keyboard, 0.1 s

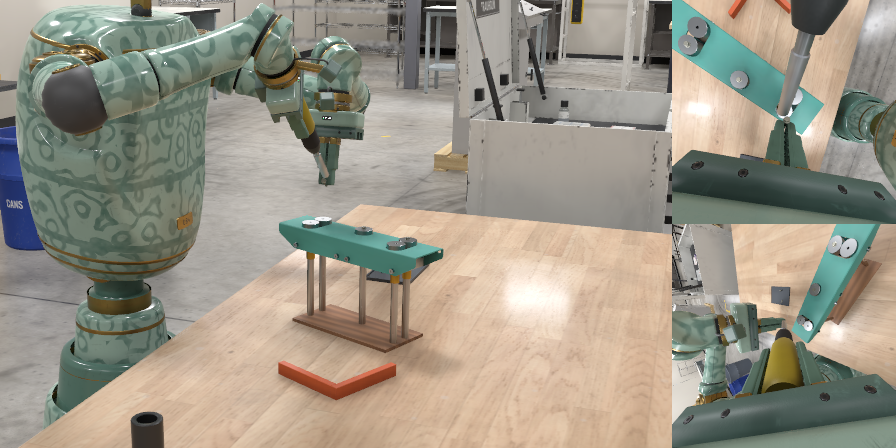R -54 258 1591, 24 71 67, 1 69 -73, 34. L -12 383 1726, -7 98 -21, -94 0 34, 3. Base. Camera 635, 0 26 97, 100 -1 0

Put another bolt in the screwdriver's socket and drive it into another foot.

R> a2 f2 w1 x10 L> x3
